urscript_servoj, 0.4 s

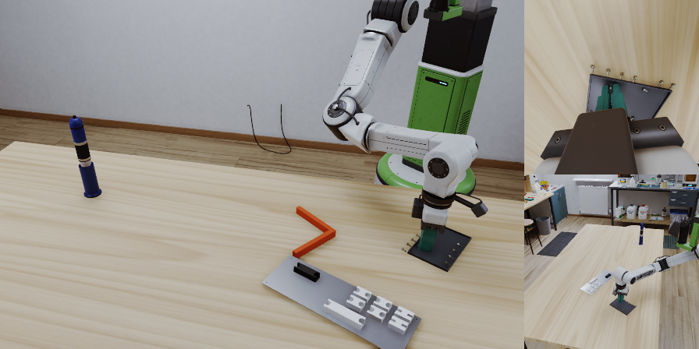R joints -9 51 -78 93 51 -101 152, 690 412 16, 0 0 -100, -86 -51 0, 7. Torso joints 388. Base. Camera 1517 776 721, -56 -64 -53, -75 66 0
servoj([-0.1507, 0.8891, -1.3624, 1.6173, 0.8835, -1.7659, 2.6565])
rq_move(236)
set_torso([0.388])
set_base([0.000, 0.000, 0.0000])

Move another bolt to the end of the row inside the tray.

servoj([-0.1489, 0.8919, -1.3564, 1.6295, 0.8878, -1.7785, 2.6611])
rq_move(239)
